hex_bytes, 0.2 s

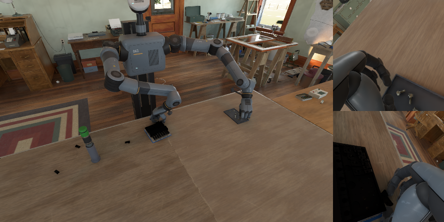R -66 723 831, 0 100 0, -96 0 28, 8, tips 17 29 108, 25 63 109, 6 44 75, -13 40 67. L 484 698 837, -1 100 0, 12 0 99, 5, tips 17 -31 108, 25 -61 109, 6 -44 75, -13 -40 67. Base. Camera 722, -1 60 80, 100 2 0

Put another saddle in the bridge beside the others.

8017FB7FD800800800E817F47F67FC800800800800800800800800800800800800800800800F44800800800800800800800800800800800800800800800
